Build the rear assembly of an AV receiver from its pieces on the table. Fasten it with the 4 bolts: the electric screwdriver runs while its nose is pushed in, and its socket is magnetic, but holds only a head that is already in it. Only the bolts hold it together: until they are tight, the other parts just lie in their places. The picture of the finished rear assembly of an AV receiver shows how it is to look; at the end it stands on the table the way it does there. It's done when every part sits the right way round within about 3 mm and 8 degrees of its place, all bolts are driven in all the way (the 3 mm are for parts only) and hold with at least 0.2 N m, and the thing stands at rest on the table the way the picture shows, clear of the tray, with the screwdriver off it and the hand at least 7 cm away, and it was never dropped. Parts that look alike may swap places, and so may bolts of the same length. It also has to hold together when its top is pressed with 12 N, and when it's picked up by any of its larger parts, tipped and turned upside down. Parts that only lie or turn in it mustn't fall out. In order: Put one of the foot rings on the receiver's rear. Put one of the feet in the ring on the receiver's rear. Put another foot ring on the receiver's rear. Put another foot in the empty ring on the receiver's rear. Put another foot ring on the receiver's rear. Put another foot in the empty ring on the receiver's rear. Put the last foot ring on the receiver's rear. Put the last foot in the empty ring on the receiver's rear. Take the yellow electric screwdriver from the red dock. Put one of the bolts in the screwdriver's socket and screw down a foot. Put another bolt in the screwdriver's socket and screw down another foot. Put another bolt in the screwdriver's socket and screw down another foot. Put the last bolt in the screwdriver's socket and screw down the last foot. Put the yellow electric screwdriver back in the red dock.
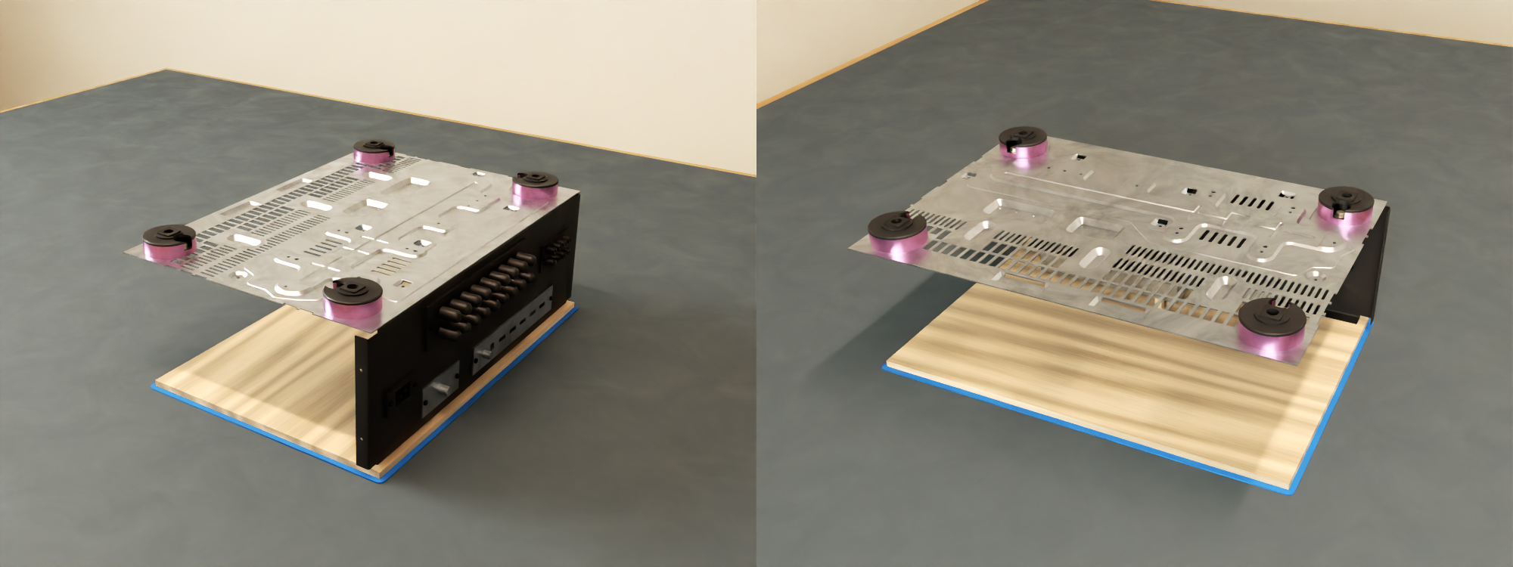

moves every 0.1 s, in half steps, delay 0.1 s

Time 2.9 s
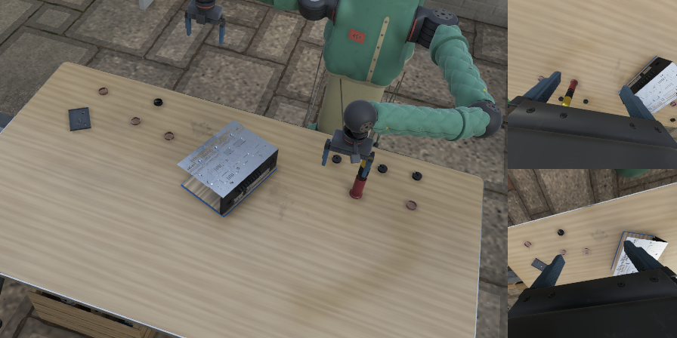C552 R477804633501600500595499468110e453802745 L585808492500600500405500532110e698791536

R504496501 L504498501
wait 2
L501496503
hold
L503496503
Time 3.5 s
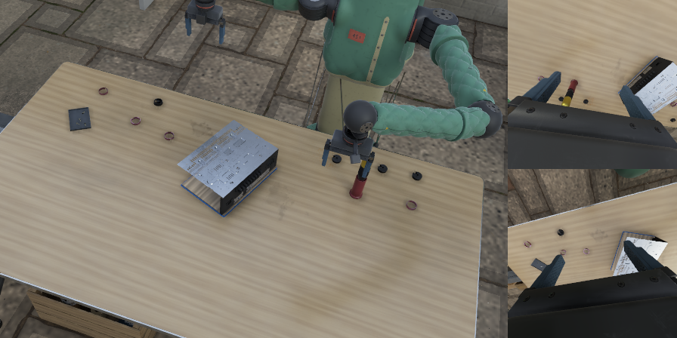C552 R477804633501600500595499468110e453802744 L585808492500600500405500532110e698791536

hold
hold
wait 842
B500498500
B500494500
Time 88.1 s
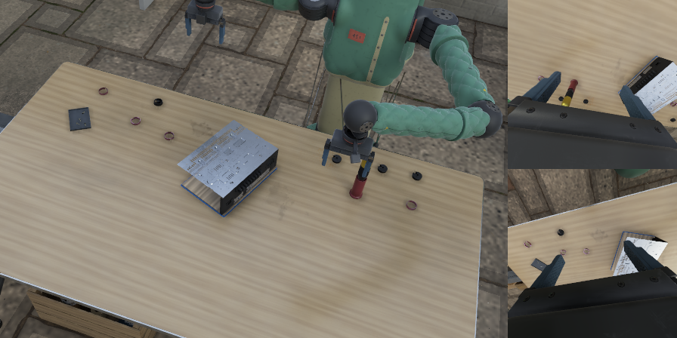C552 R477804633501600500595499468110e453802744 L585808492500600500405500532110e698791536

B500488500
B500481500
B500474500
B500468500
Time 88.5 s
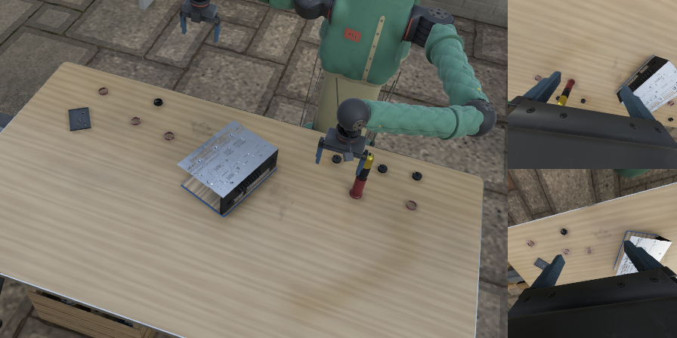C552 R471804635501600501595499468110e448802747 L579808494500600500405500532110e693791538

B500462500
B499458500
B499454499
B500452499
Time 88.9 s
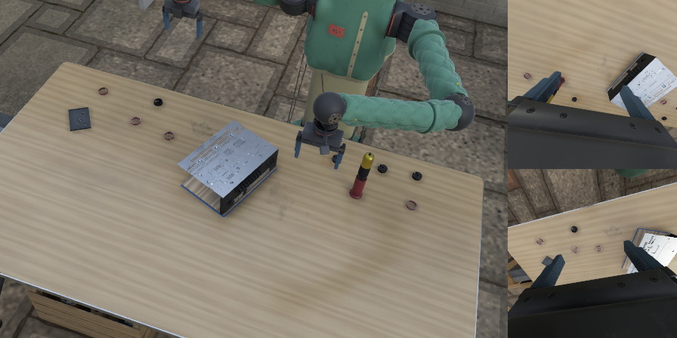C552 R455804641501600501595499468110e433802752 L563808499501600500405501532110e678791543

B500449500
B500447500
R501498503 B500447499
B500448499
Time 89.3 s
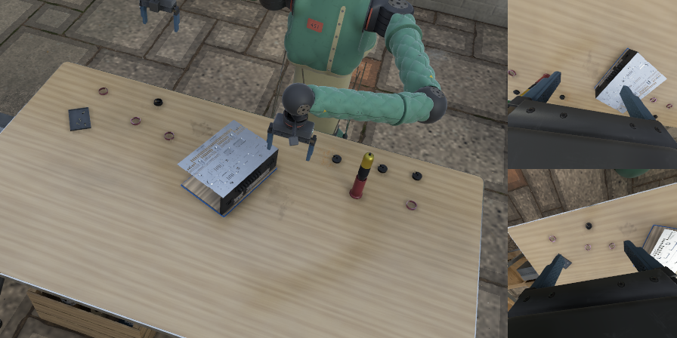C552 R434804648501600500595499468110e412802758 L542808506500600500405501532110e657791550

B499449500
B499452500
B500456500
B500460500
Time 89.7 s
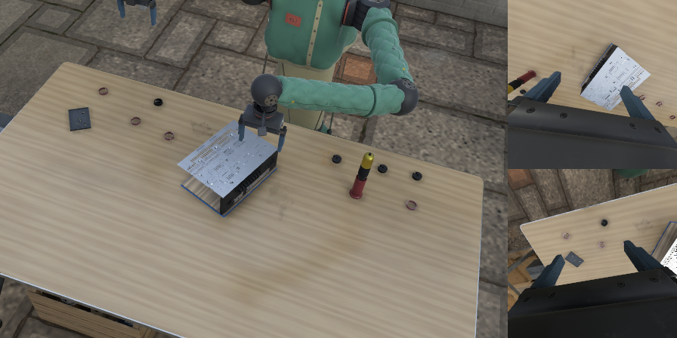C552 R414804656501600500595499468110e392802766 L522808514501600500405501532110e637791557

B500464499
B500471499
B500477500
B500482500
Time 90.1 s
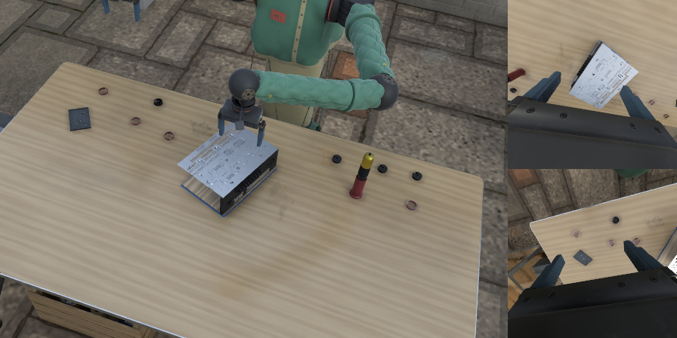C552 R400804660501600500595499468110e377802771 L508808518501600500405501532110e622791562

B500490500
hold
hold
hold
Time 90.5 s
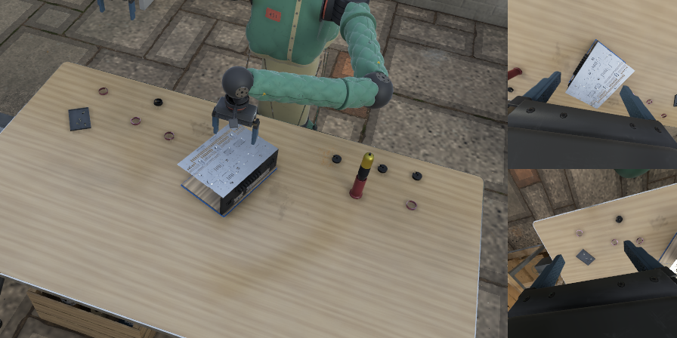C552 R397804661501600500595499468110e373802772 L505808520500600500405501532110e618791564

hold
hold
hold
hold
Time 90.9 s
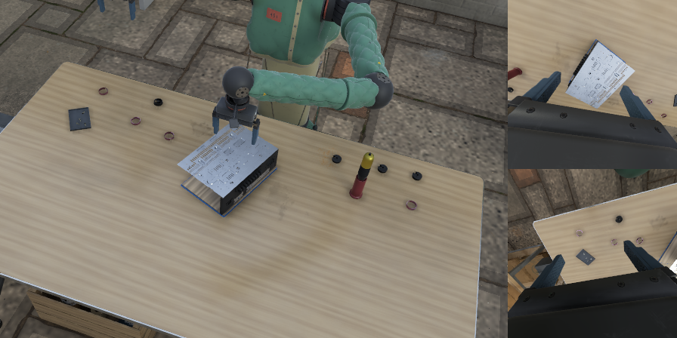C552 R397804661501600500595499468110e373802773 L505808520500600500405501532110e617791564

hold
hold
hold
hold
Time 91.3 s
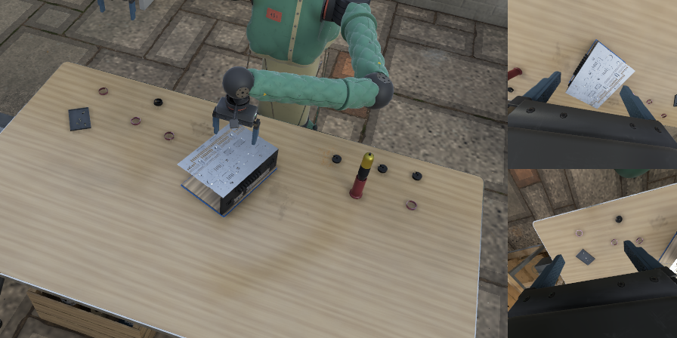C552 R397804661501600500595499468110e373802773 L505808519500600500405500532110e618791564

hold
hold
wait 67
R504494501 L504494501
R504486501e496498486 L504486501
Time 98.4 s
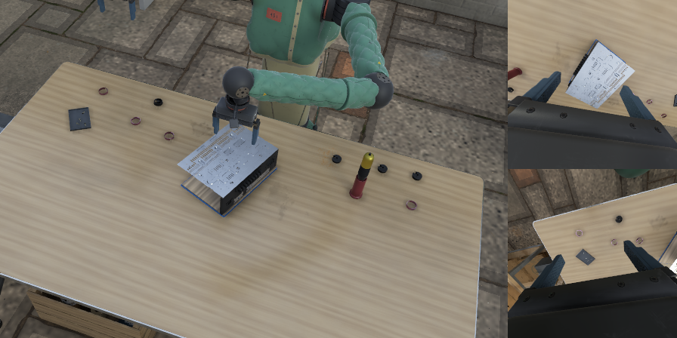C552 R397804661501600501595499468110e373802773 L505808519500600500405501532110e618791564

R503474503e497482489 L503474503
R503460503e497468489 L503460503e485466499
R503450503e496460486 L503450503e484456499
R502440501e496452486 L504442501e484448499
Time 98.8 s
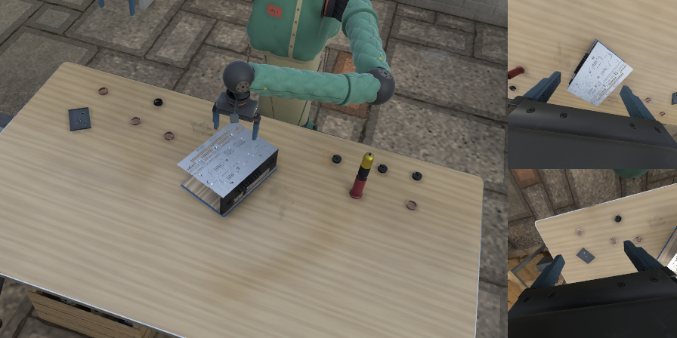C552 R397798661501600501595499468110e373797773 L505802520500600500405500532110e618787564

R502432501e496444486 L502434501e484440499
R502426501e496434486 L502430501e484436499
R502418501e497426489 L501428503e484434497
R503410503e497418491 L503428503e484436497
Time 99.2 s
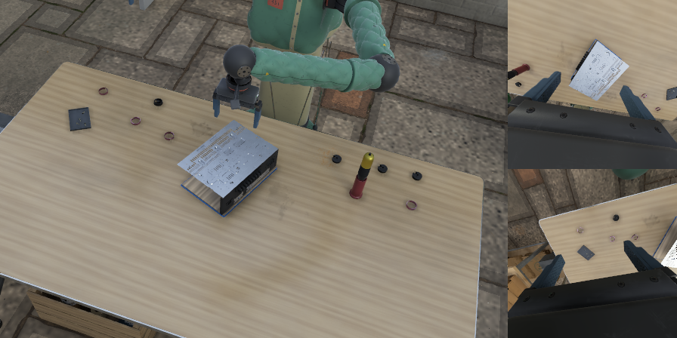C552 R397786661501600501595499468110e373787772 L505788519500600500405501532110e617773564

R503408505e497414491 L504434501e485440495
R503410505e498414493 L504444501e485448493
R501416504e497418495 L504452501e485458493
R500424506 L504460501e485466493
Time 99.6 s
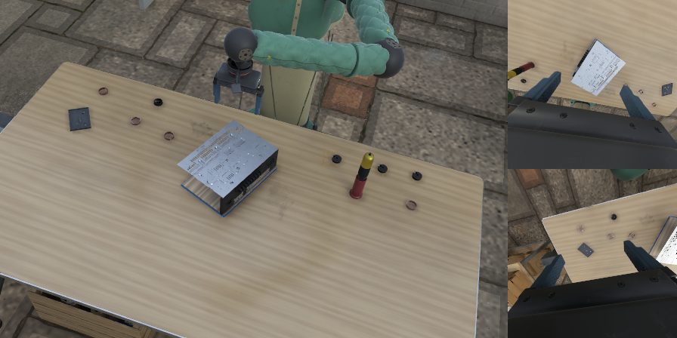C552 R398775661501600501595499469110e373776771 L505775520500600500405500532110e618760565

R499444508 L504476501
R499466508
L501496503
hold
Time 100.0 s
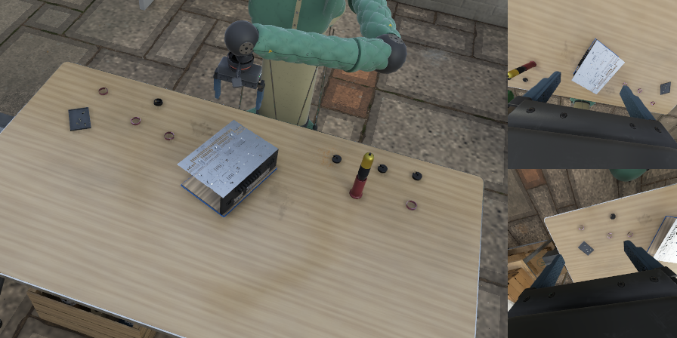C552 R398769661501600500595499469110e373769771 L505771519500600500405500532110e618755565

hold
hold
hold
hold
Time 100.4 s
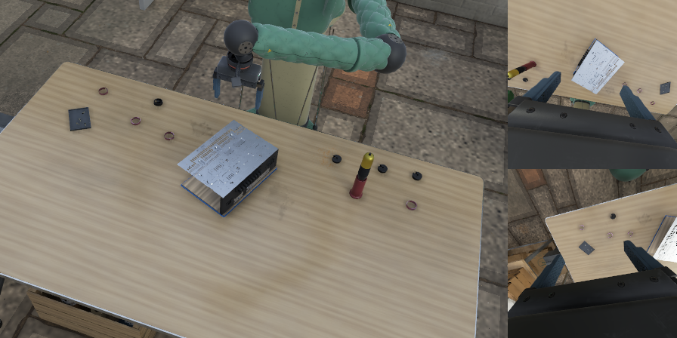C552 R397767661501600500595499468110e373767772 L505771520500600500405500532110e617754565

hold
hold
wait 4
L504496501
hold
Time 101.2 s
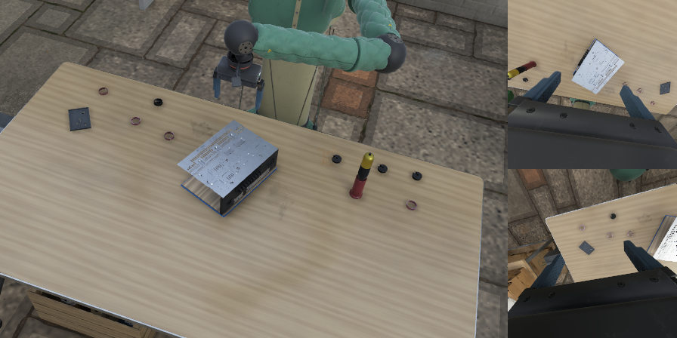C552 R397767661501600500595499468110e373767772 L505771520500600500405500532110e617754565

hold
hold
hold
hold
hold
hold
hold
R504496501
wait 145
R504498499500502500460 L503500503499500502460
R511512493500508500460 L506512508503504511460e509512499
R518532483500516500460 L509528511505508523460
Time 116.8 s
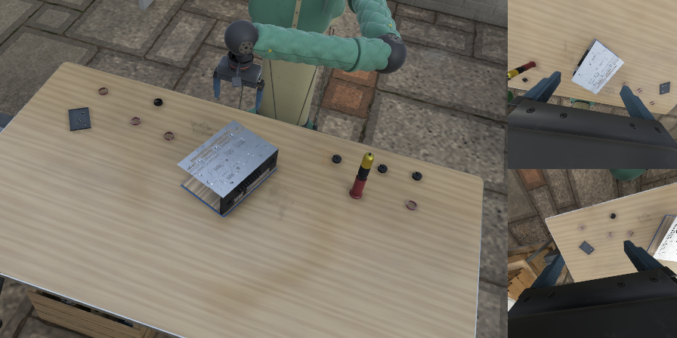C552 R397767661501600500594499467102e373767772 L505771520499600500405499533102e618755565

R528554471500526500465 L513542517507512536465
R533568463500532500500 L511552523510514547500e569590495
R537578458500536500500 L513556525511516550500
R538582454499538502500 L514556528510516552500
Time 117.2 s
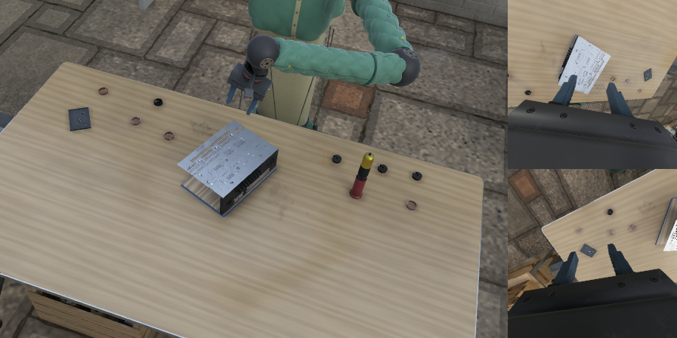C552 R403780654501600501585500448056e372766770 L506781523471596507413471540056e632767564

R536584455500540500500 L511556531510516552500
R536582455498540499500 L511554531510516552500
R536584455498540499500 L511554529510514552500e558616528
R538584456498538499500e495464444 L514554528508512553500
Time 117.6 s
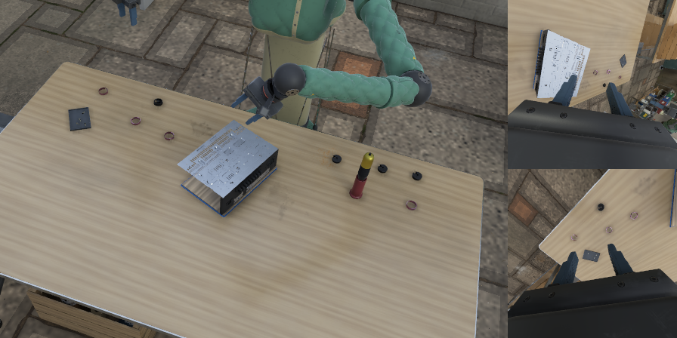C552 R410799643501600501566500425056e371762763 L508794529440578518435439546056e649790567

R537584453498538499500 L515552526505510554500
R537580453497540501500 L515550524503510556500
R536582455500540500500 L516550522501508555500
R537580453500540500500e501466414 L518548523501506555500
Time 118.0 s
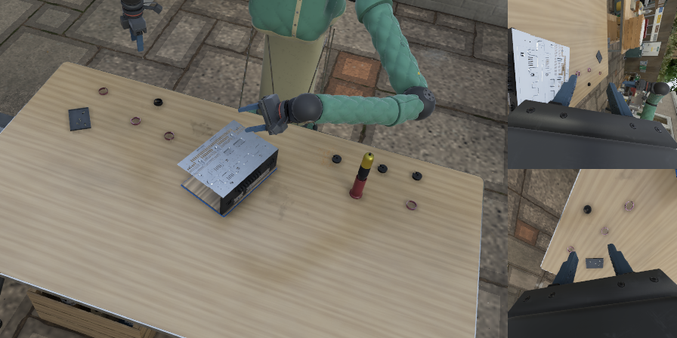C552 R418818633501600500541500409056e370756752 L511805535417549526468418548056e662814576

R538580456500538500500 L518550523501506555500
R538578456497540501500 L518552523503506556500e489636570
R536580455497540501500 L505542523501506547500
R537584453498538499500 L490534524500504538500
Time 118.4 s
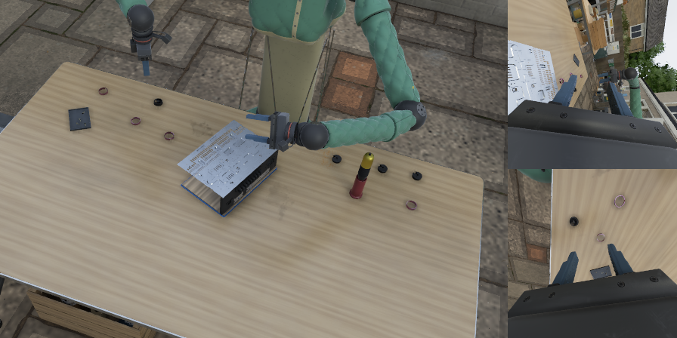C552 R425836623501600501513500401056e371751735 L514816539406513530503412548056e666842590

R537586453498538499500e513496391 L475520523501504523500
R537582453500538500500 L472504516
R538580454500540500500 L482496509
R540582454497540501500e523516392 L496498505
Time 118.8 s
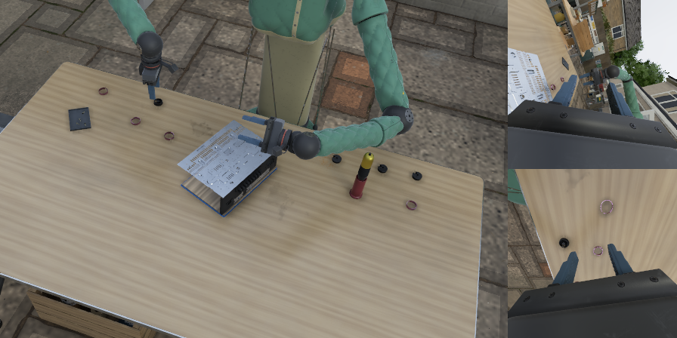C552 R433855612501600501484501401056e373749715 L509820543405500532516413547056e659855597

R540580454497540501500
R538580454498540499500
R533580456498538499500e529534404
R530578461498534499500
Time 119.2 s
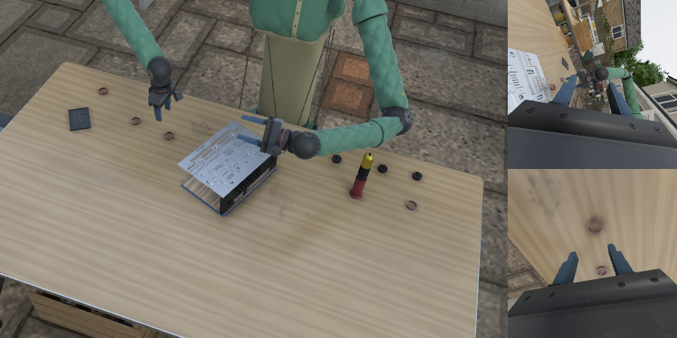C552 R440874602501600501455501411056e377754695 L509820543405500532516413547056e659856597

R521560475499520502500e517550442
R509540490e502558475
R504518501498500499500
hold
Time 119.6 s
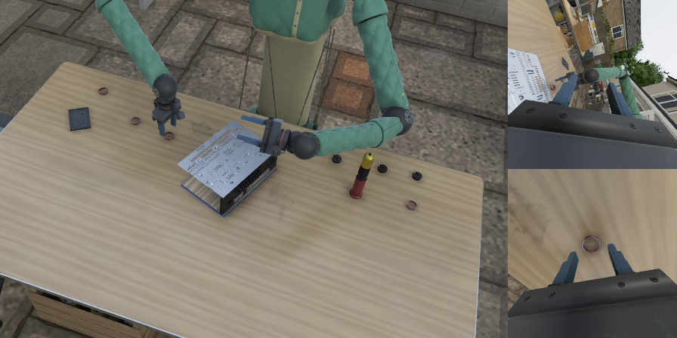C552 R444886598500600501444501417056e380763684 L509820543405500532516413547056e659855597

hold
hold
hold
hold
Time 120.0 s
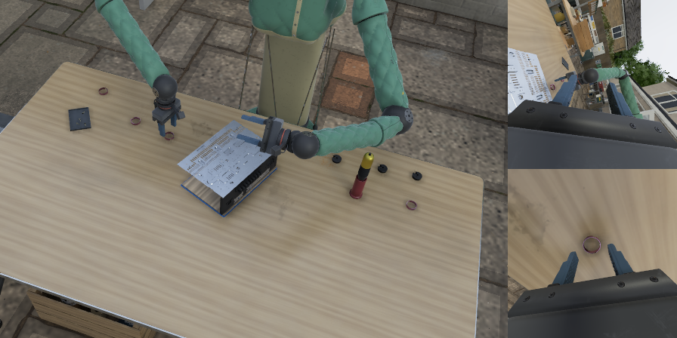C552 R444886598501600500444500417056e380764685 L509820543405500532516413547056e659855598

hold
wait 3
R502498501
hold
hold
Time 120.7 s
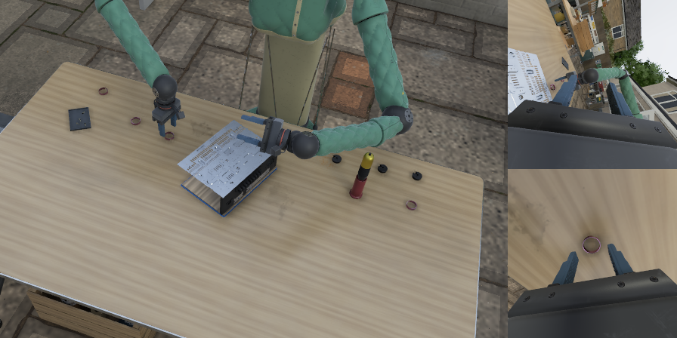C552 R443886598501600500444500417056e380764685 L509820543405500532516413547056e659855598

hold
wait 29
R502504501500500500493e504516489
R504522501499498502500e502540488
R503536503e502550486 Le490502499
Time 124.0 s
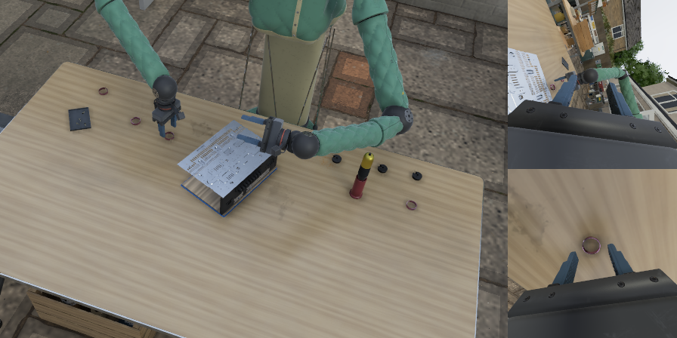C552 R443887597500600500445500417056e379765685 L509820543405500532516413547056e659855598

R503538505499498502500
R503528505
R502506501
hold
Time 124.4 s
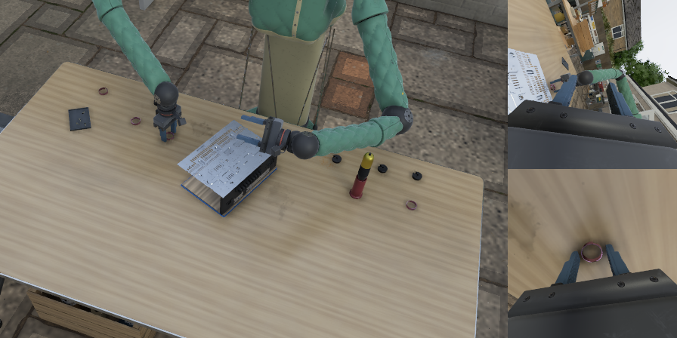C552 R444895598499600500446500416049e379772684 L508820543405500532516413547056e659855598

hold
R501496503500500500485
hold
hold
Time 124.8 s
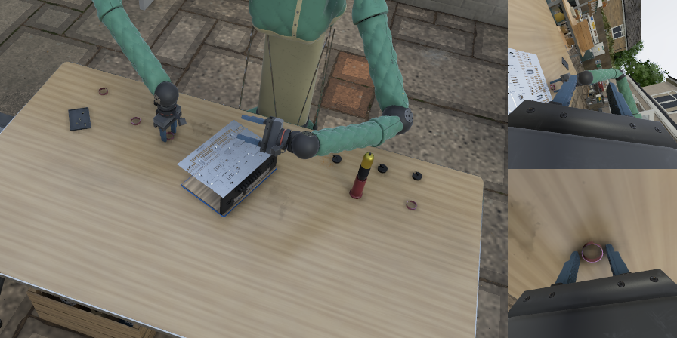C552 R444895598499600500446500416045e379772684 L509820543405500532516413547056e659855598

hold
R502498501500500500496
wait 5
R502494501
R502478501
R507458498499498497500
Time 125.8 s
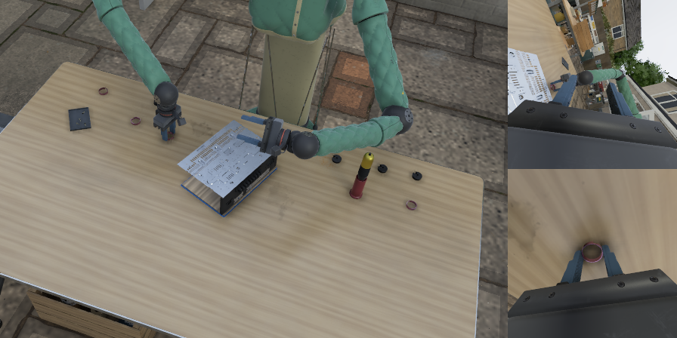C552 R444894598500600500446500416036e379772684 L509820543405500532516413547056e659855598

R521438482492492487500
R539430464485486474500
R552428450480482464500
R559430442476480456500e494516511
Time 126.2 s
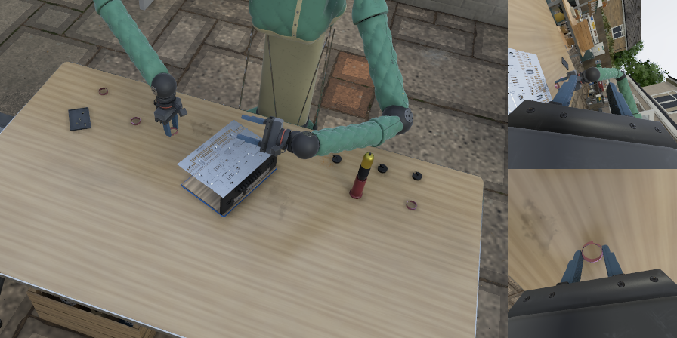C552 R449881592513599493452500412036e378769688 L509820543405500532516413547056e659855598

R561430442475478456500 Le491504497
R564424445473476455500e499532504
R563428449475478456500
R565418444473478453500
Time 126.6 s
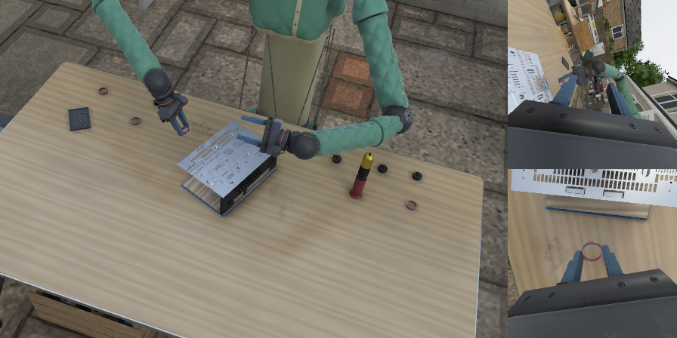C552 R462866580545587481467496406036e376774692 L509820543405500532516413547056e659855598

R566426446471480455500
R562424445468482458500
R561424444465486459500
R559424444463490458500
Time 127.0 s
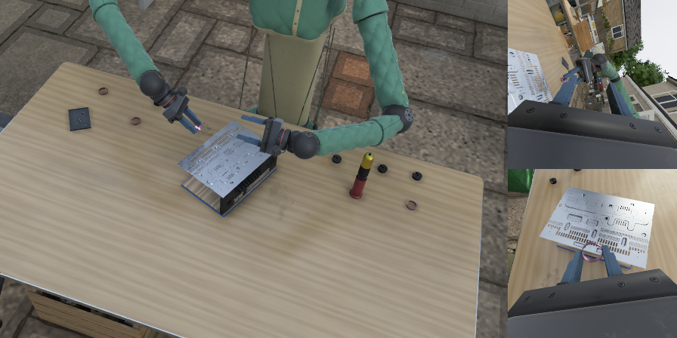C552 R476850567573563473478484404036e377784692 L509820543405500532516413547056e659854598

R555422447461492458500
R557420447461490458500e532602468
R555424449463492460500
R559426450463492460500
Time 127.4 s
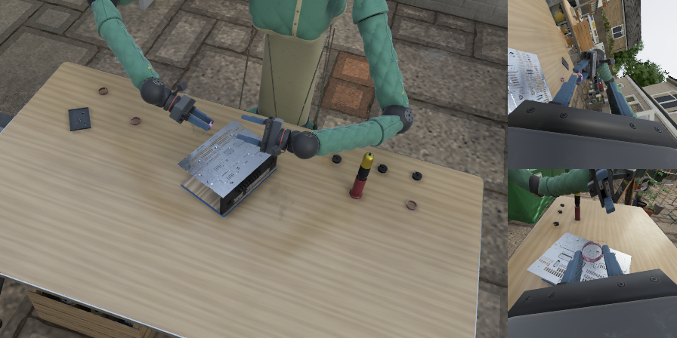C552 R487833555589530466478464409036e381801689 L509820543405500532516413547056e659854598

R559430454466492463500
R559442463472494470500e560592446
R552466475483498482500
R540488486494500492500
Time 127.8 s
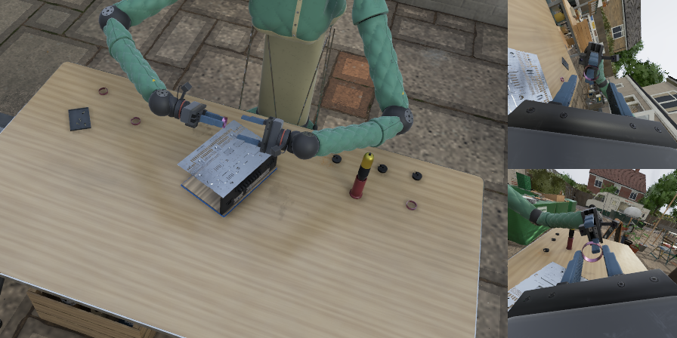C552 R498820546594501467472451418036e390821680 L509820543405500532516413547056e659855598

R523494495
hold
hold
hold
hold
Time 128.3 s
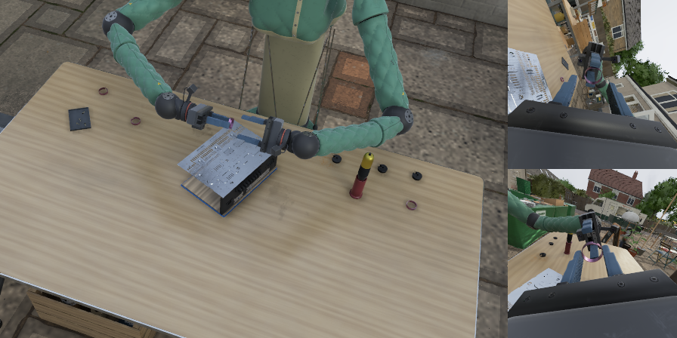C552 R502820545594499467471450418036e394824677 L509820543405500532516413547056e659855598

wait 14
L497496503500500500493
L482494509503500499500
L468494513503500497500
L464494513
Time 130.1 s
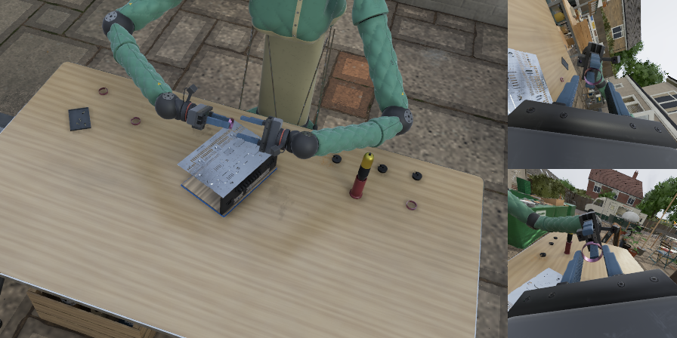C552 R502820545594499467471450418036e394824677 L507820543405500532516413546049e658855597

L472496510
L483496507
hold
hold
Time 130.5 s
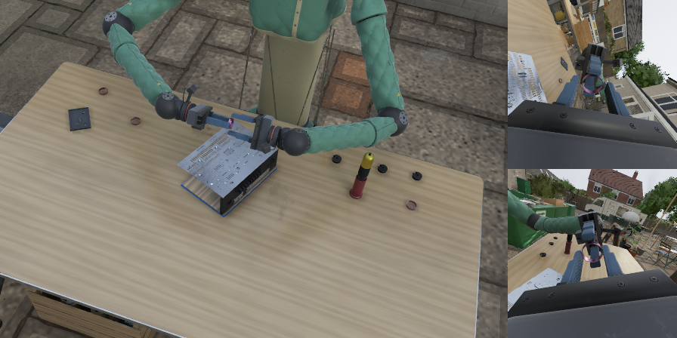C552 R502820545594499467471450418036e394824677 L501820545405501532515412546049e654855596

L504498501502498501485
hold
L501498503500500500500
L501496503
